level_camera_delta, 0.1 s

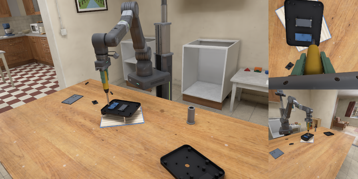R -198 369 1018, -2 100 0, -27 0 -96, 34. Base. Camera 630, -3 40 92, 100 8 0

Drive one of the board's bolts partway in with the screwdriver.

R499513501500500500466
